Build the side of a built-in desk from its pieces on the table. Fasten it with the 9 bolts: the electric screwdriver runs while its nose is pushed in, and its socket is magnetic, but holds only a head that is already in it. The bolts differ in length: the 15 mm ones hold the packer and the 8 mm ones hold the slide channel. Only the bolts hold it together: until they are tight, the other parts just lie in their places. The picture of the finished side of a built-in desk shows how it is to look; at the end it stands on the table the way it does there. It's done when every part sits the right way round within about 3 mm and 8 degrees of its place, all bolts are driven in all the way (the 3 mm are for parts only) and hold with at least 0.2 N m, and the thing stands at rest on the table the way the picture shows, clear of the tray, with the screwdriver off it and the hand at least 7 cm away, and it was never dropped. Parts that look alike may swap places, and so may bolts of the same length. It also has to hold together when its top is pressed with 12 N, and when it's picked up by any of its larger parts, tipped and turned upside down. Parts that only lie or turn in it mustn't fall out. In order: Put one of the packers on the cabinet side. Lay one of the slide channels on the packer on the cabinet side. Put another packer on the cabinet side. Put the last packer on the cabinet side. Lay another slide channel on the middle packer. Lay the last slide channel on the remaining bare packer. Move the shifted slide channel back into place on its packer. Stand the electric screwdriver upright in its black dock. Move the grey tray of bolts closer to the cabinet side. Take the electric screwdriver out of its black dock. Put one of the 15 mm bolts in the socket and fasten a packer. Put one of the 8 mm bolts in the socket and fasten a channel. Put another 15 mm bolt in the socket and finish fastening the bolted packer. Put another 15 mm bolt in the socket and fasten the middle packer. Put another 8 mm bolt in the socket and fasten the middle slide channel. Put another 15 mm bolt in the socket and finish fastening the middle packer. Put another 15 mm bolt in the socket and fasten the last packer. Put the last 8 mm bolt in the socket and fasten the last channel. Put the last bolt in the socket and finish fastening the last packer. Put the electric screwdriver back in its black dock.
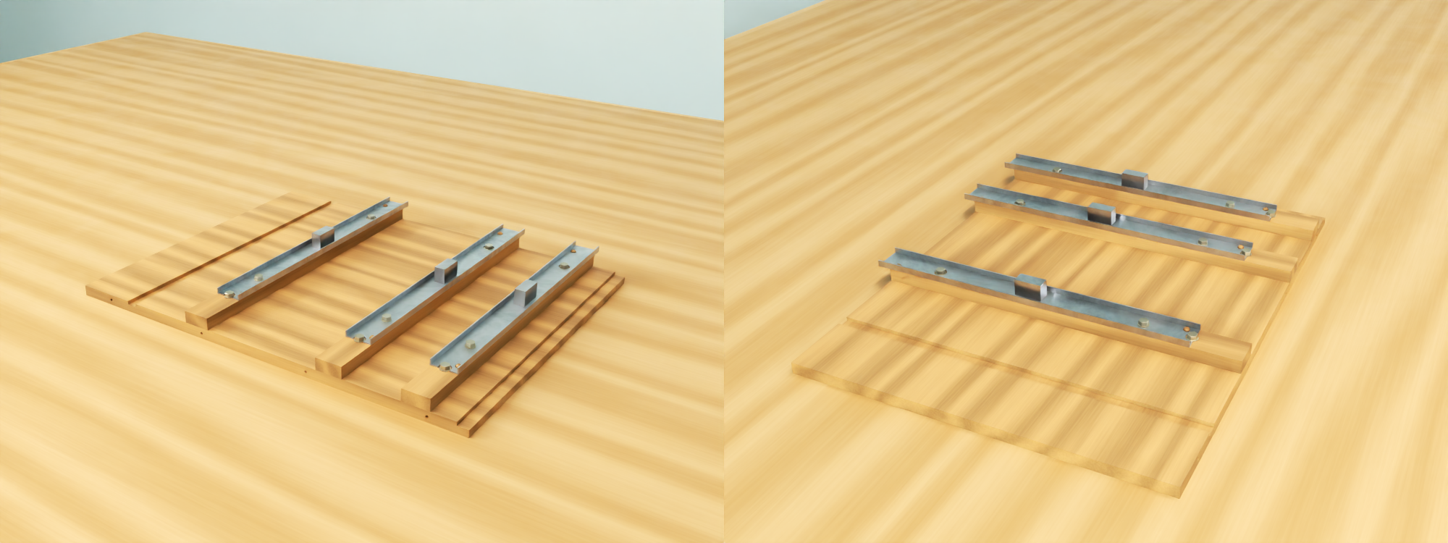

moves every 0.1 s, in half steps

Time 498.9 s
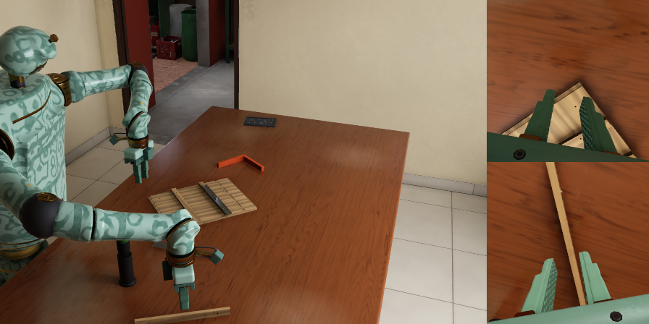C527 R463725493503600502519502402028e396651479 L416720638500600502540498592030e405646707

R494540496
R496532496
R496526496
R496522498
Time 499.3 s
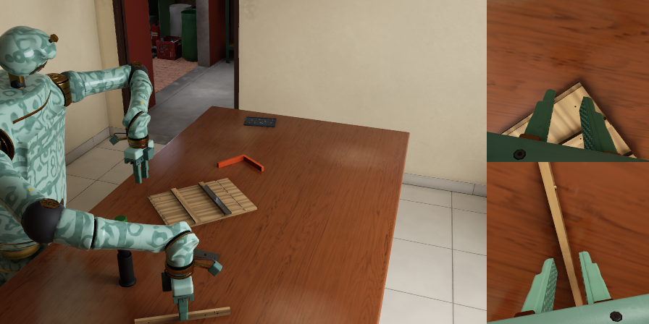C527 R462732492503600502519502402028e396655479 L416720638500600502540498592030e405646707

R498518500
R500514500
R500510500
Re502496502
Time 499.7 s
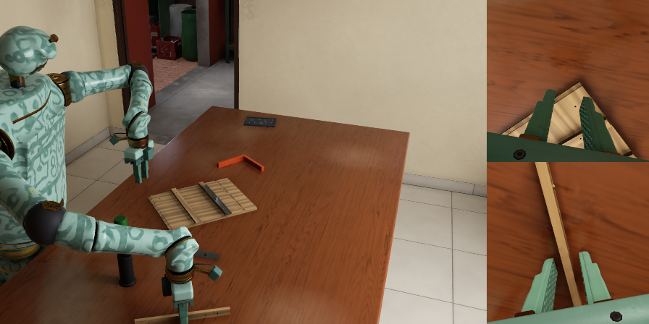C527 R462735492503600502519502402028e397657480 L416721638500600502540498592030e405646707

R498500500
hold
R498500500500502500500
hold
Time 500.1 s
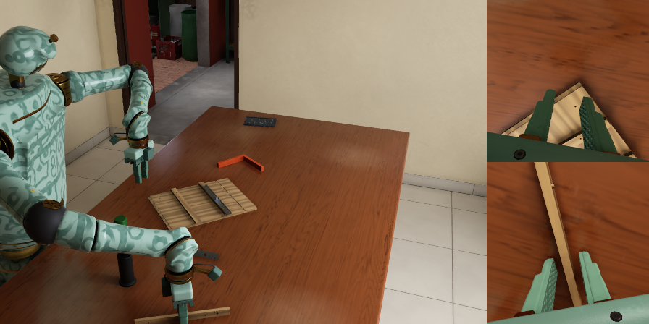C527 R462735492503600502518502402028e397656480 L416721638500600502540498592030e405646707

hold
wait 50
R500498500500500500472
L500498498496498500500
L500494494494498500500
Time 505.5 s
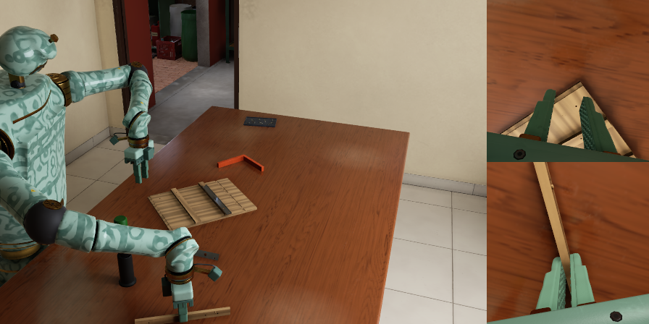C527 R462735492503600502518502402008e397656480 L416720637500600501539500592030e404646707

L502492494492498500500
R498492500 L502492492490496500505
R498476500 L502490488486494502500
R498456502500498500500 L502488486484494502503
